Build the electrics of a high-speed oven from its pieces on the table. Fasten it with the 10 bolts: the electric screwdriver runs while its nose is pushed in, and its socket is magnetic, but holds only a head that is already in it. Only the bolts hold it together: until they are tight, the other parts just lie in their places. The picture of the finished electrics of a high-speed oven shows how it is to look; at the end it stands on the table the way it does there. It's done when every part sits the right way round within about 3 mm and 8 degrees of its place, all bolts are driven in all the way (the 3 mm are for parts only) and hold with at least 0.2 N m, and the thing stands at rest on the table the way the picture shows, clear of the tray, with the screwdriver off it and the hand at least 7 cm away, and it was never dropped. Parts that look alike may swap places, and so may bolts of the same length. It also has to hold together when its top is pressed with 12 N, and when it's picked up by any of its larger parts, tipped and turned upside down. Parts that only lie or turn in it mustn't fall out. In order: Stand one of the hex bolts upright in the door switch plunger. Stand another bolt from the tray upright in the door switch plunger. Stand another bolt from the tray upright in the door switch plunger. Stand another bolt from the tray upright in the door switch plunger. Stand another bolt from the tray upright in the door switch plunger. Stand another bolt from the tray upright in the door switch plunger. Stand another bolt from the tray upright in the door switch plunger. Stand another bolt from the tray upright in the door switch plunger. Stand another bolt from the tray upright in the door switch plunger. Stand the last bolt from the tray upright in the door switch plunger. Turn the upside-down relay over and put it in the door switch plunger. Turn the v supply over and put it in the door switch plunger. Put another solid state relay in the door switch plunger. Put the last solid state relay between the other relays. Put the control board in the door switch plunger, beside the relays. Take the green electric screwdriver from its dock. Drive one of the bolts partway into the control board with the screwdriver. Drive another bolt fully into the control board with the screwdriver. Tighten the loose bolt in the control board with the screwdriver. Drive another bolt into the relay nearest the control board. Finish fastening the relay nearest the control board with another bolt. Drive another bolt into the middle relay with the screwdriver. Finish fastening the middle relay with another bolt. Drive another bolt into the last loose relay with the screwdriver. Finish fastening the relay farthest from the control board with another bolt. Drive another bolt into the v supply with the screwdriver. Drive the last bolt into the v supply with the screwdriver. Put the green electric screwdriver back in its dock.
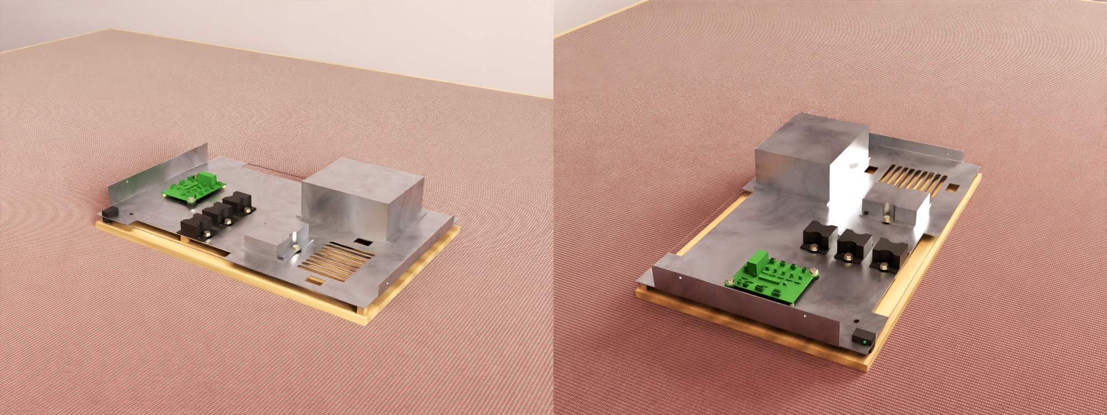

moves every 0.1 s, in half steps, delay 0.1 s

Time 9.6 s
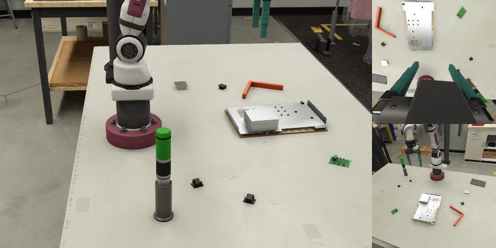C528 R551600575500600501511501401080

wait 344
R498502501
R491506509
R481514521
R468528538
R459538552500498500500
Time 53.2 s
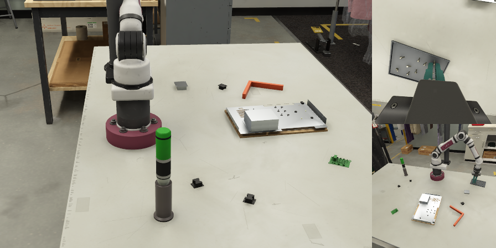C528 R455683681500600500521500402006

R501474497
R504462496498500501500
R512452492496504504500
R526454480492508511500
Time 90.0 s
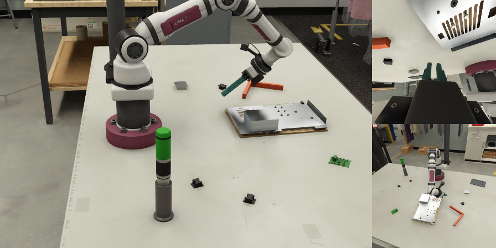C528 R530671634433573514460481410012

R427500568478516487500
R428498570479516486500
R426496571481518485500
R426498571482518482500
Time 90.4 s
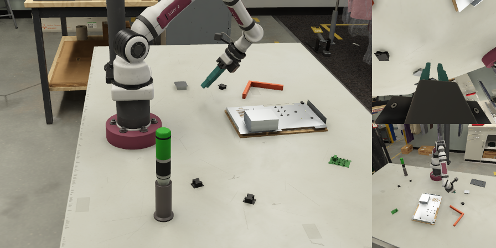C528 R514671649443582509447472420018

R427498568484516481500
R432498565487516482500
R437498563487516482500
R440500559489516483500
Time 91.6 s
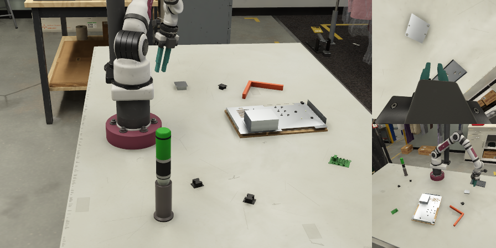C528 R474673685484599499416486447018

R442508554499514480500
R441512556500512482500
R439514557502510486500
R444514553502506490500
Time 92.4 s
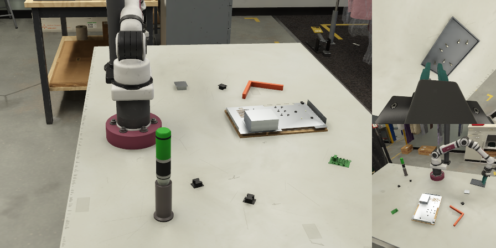C528 R454679703500600499410499456018

R494510505
R499506503
hold
R500500500
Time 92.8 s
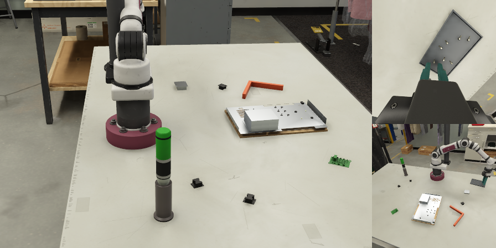C528 R453681704500600500410499457018

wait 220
R500500500500500500493
R500502500500498500500
R500504500500496500500
R500506500
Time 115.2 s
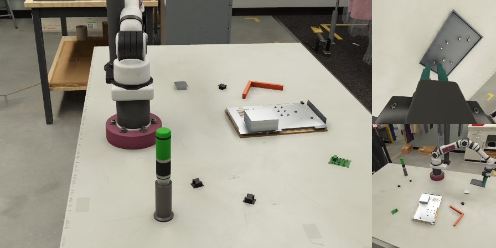C528 R453681704500600500410499456011

R500510500500496500500
R500512500
R500510500
R500506500
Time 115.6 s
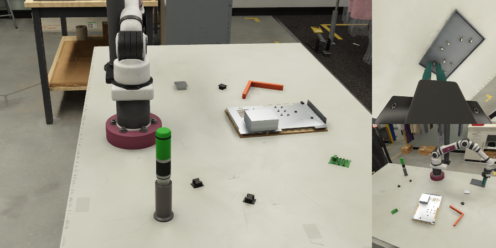C528 R453683704500600499411499454011

hold
R500502500
R500502500500500500496
hold
R500502500500500500496
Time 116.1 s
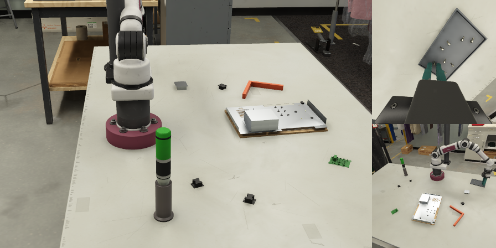C528 R453683704500600500411499454010

hold
R500502500500500500497
hold
hold
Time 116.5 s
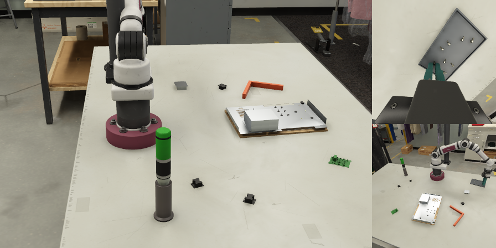C528 R453683704500600500411499454006

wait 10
R500498500
R499494498
R503484496
R507476492
R518472482499496503500
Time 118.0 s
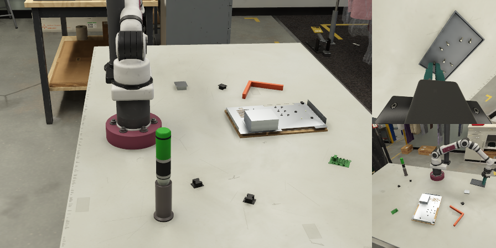C528 R454680703500600500411499454006

R530474471496492506500
R541478461496484509500
R546482454495478512500
R549486451494476514500
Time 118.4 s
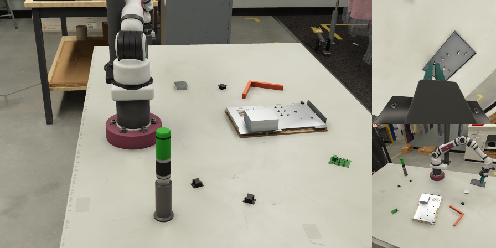C528 R462675695493600498417493445006

R550490448493476517500
R551490450493476517500
R550490453495474516500
R551488454496474518500
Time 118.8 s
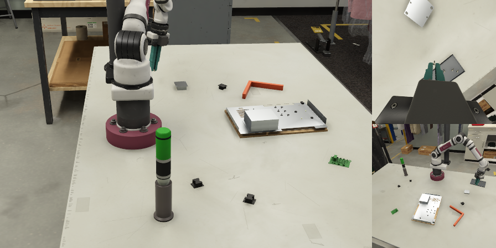C528 R474673684480598491432480429006

R552490452496474518500
R553492453497474517500
R555492453497474517500
R558494451497472517500
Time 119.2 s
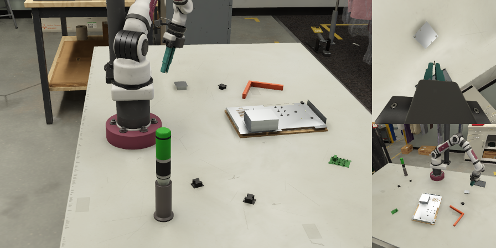C528 R486671674469594486450471418006

R561496452498472519500
R563496451498472519500
R564498450500472518500
R567500451503472519500
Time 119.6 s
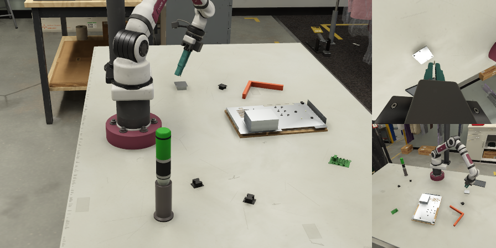C528 R498670664461590480470467411006

R569500454503470519500
R569500454503470519500
R564502454504472518500
R563502453504470518500
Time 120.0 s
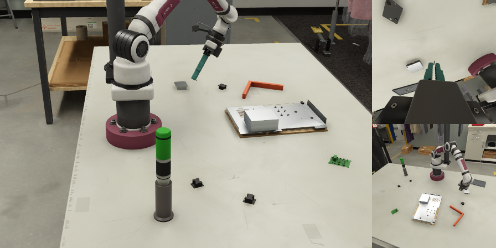C528 R512670655453584474494468405006

R563502451506470517500
R561502447506472517500
R560502445506472517500
R557504444508470516500
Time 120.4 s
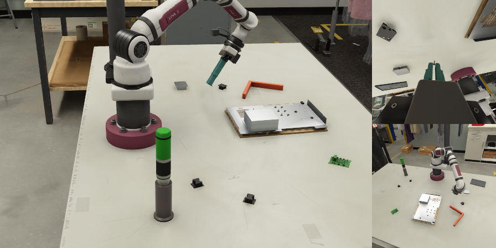C528 R525670644448579469518474405006

R557504440510470515500
R555504436510470515500
R553504436510470515500
R551504432512470514500
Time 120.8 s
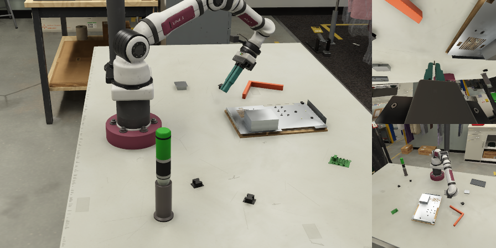C528 R537671631446576464540486410006

R548506427512468514500
R546506426511472513500
R542506428507480510500
R535506436504488504500
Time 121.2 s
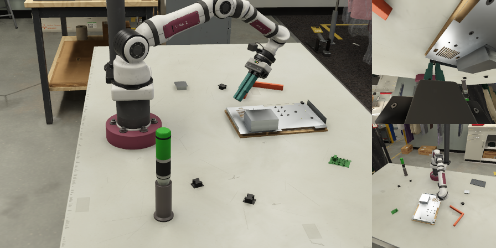C528 R547672615446574460557498418006

R529510445
R521512458
R514514475
R509514487
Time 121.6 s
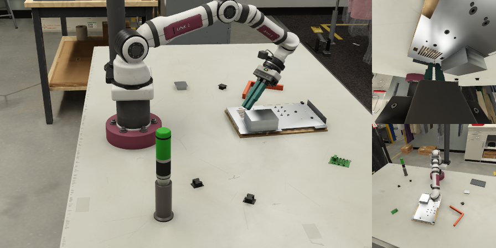C528 R551674606446574460559499419006

R504512494
R501506497500498500500
R500502500
hold
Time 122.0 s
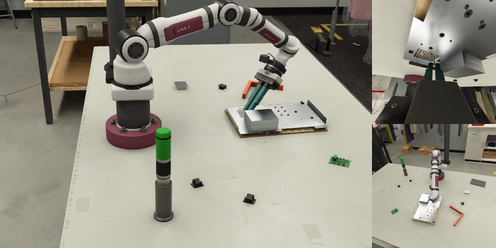C528 R552676605446574459560499420006

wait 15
R500502500
R501504502
R504506503
R505506502
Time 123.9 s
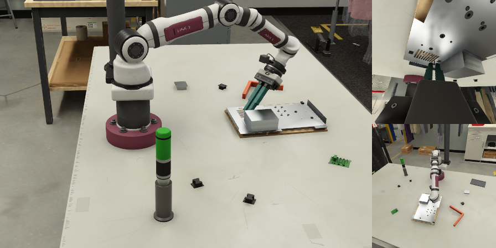C528 R552677605446574459560499420006

R505506502
R503506501
hold
hold
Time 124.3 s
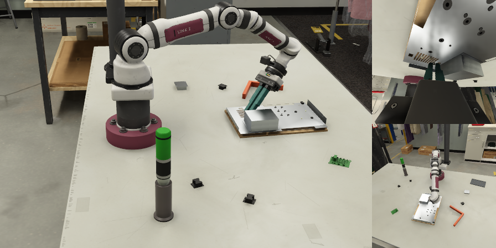C528 R553678606446574459560499420006

hold
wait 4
R501502502
R502504504
R504506503
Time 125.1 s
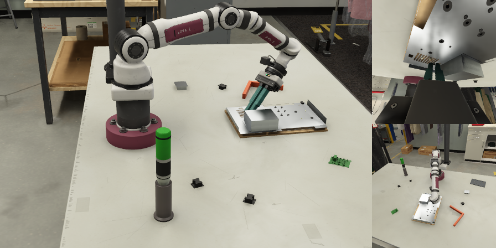C528 R553678606446574459560499420006

R504506503
R501504502
R499504503
hold
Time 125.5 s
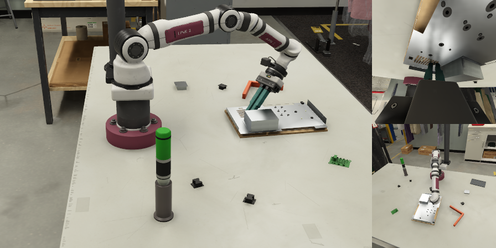C528 R553679606447574459560499420006

hold
hold
hold
hold
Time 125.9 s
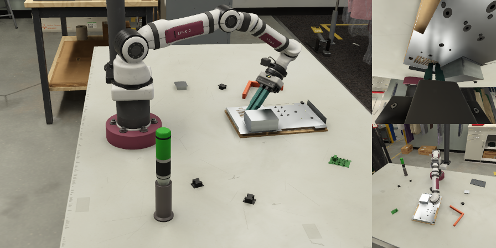C528 R553679606447574459560499420006

R500500500502500499506
hold
hold
hold
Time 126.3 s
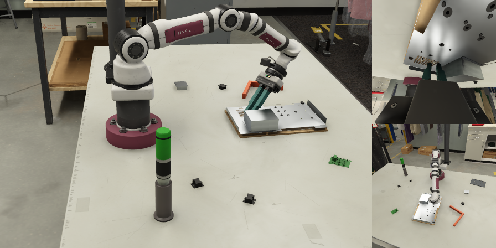C528 R553679606447574459560499420012

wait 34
R500496500
R499488503
R496478504
R486474512500498500500
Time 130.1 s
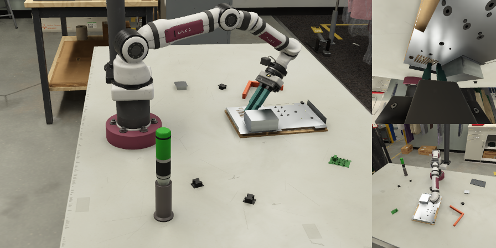C528 R553678607447574459560499420012

R473478522502496499500
R460482531504492494500
R445486543504486491500
R436490550508482489500
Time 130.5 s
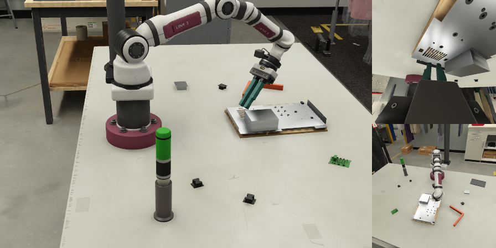C528 R545673613453577458565498424012

R427494555510480488500
R423496556512480487500
R423494556512480487500
R423494556514480488506
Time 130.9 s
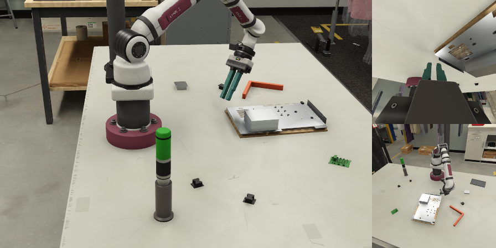C528 R531672624466584457575496434012

R423496556515478490500
R420498556515478490500
R418500555516478492500
R416502556517480494500
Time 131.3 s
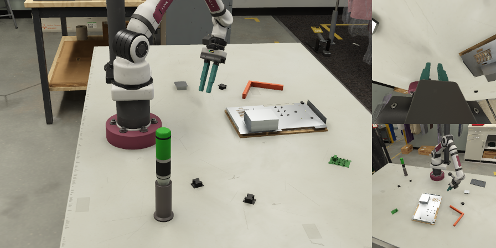C528 R514671636481590462584495447018

R416502556517480494500
R417500557517478494500
R419502561518478496500
R418504564519478497500
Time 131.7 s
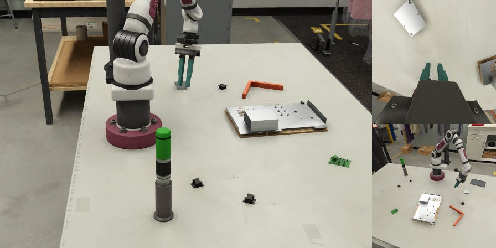C528 R496672648493595470592495461018

R417506562520478499500
R419506561520476499500
R422508559521476501500
R423510561521478501500
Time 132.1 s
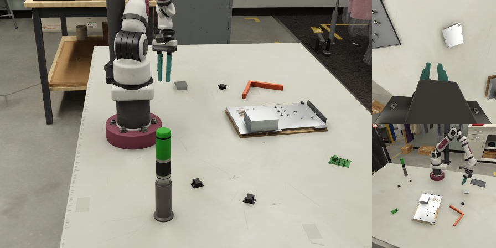C528 R478673661500598482597496477018

R421514562519478502500
R423514561520478504500
R427514559518482504500
R434514556511488504500
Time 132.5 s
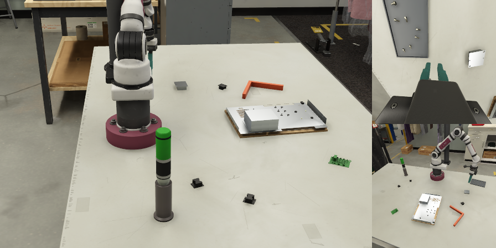C528 R462676673501600496600499493018

R446514545506494504500
R459514534
R474516524
R483514515
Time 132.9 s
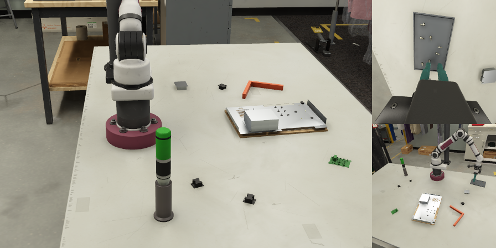C528 R451679682500600499600500497018

R491510509
R496508504
hold
hold
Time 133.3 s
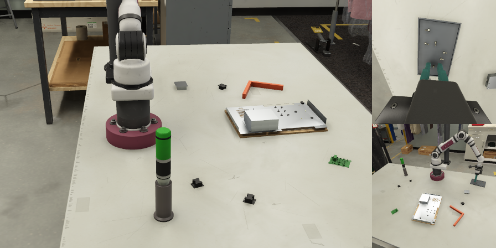C528 R449681683500600499600500497018

hold
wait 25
R500500500500500500493
R500502500
R500506500
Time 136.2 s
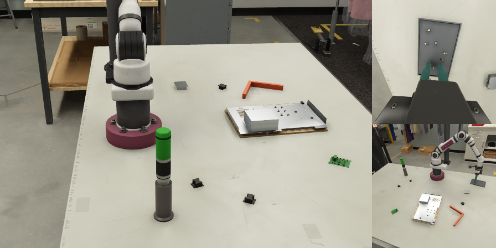C528 R449681683499600500600501497011

R500508500
R500510500
R500510500
R500508500
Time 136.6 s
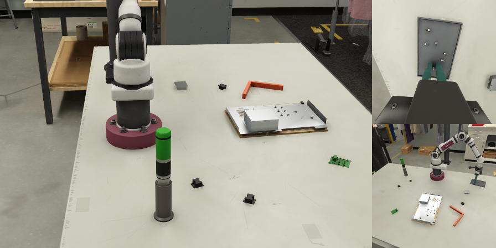C528 R449683683499600500600501497011

R500504500
R500502500
R500502500500500500496
hold
R500502500500500500496
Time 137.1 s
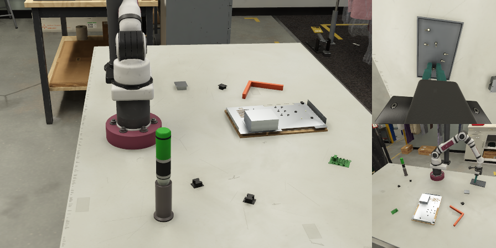C528 R449683683500600500600500497011

hold
R500502500500500500497
hold
hold
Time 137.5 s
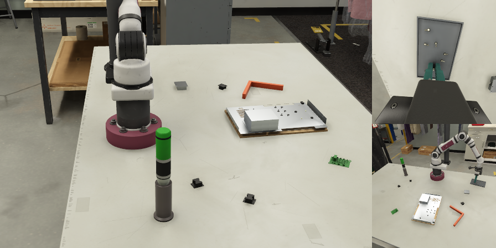C528 R449684683500600500600500497006

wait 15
R500500500
R499496498
R499490498
R504480498
R511476495502498499500
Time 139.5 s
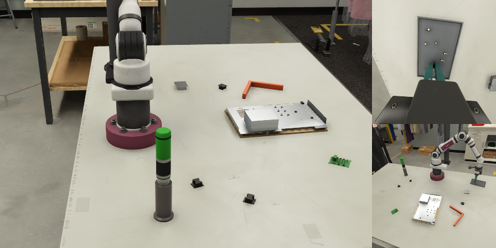C528 R449682683500600500600500497006

R521476487504496496500
R529478481506490490500
R533482477509482487500
R535486476513476485500
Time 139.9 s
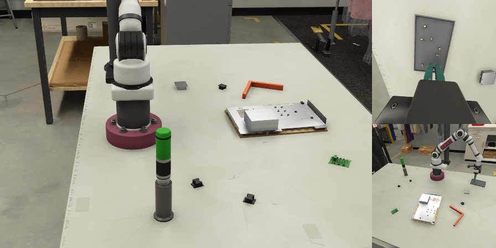C528 R454677680504600504600496502006

R537488475513472487500
R540490473514470488500
R546490472515470490500
R549490469515472495500
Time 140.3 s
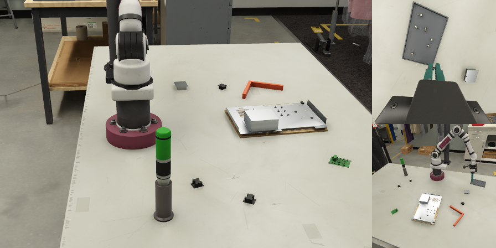C528 R463674675511598517597486522006

R552490465515474499500
R558490464517478503500
R561490465517482507500
R563490466520486508500
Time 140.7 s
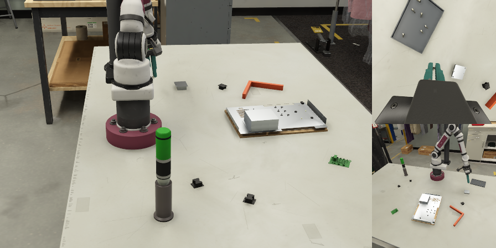C528 R475672667505595532591483537006

R565490470521492510500
R565490474521496510500
R564490477520498512500
R563494475520500517500
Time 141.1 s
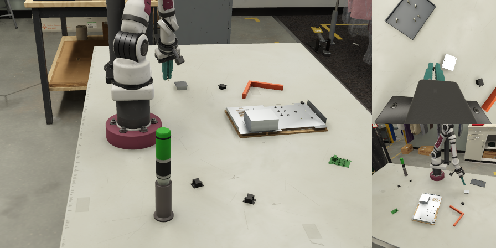C528 R490670660493587548590485541006

R562500471521502519500
R560502472521500521500
R562500476523498520500
R562500476524494517500
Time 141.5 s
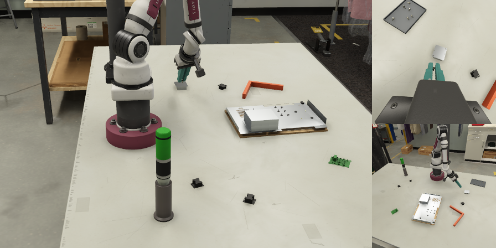C528 R501670655481578560591492540006

R561502478525488514500
R556502478525484510500
R550502475523480506500
R544502476520476504500
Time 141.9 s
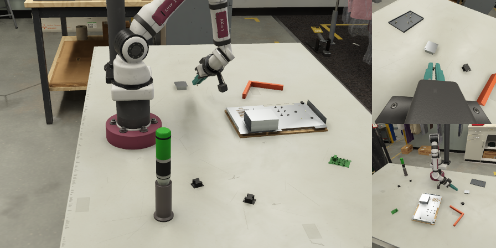C528 R515670649465561571587492550006

R540502478515472499500
R536502478513470494500
R533502477510470493500
R528502479507470492500
